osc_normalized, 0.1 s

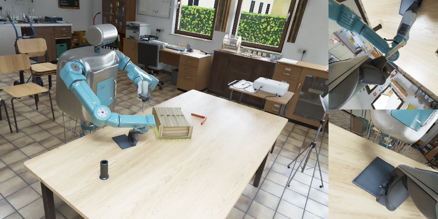R 407 -124 -1, -8 -23 -97, -83 56 -6, 0, tips 18 36 106, 18 58 108, 6 43 74. L 494 -34 300, 96 6 -28, 2 96 27, 0, tips 35 -64 102, 19 -35 72, 5 -35 70. Base. Camera 1003 -1303 841, -30 87 -40, 93 36 10

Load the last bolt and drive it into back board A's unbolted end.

[-0.003, -0.005, -0.001, 0.000, 0.000, 0.000, 1.00, 0.000, 0.000, 0.000, 0.001, -0.010, 0.000, 0.000, 0.000, 0.000, 0.000, 0.000, 0.000, 0.000, 0.000, 0.000, 1.00, 0.004, 0.010, 0.008, 0.000, 0.000, 0.000, 0.000, 0.000, 0.000, 0.000, 0.000, 0.000]
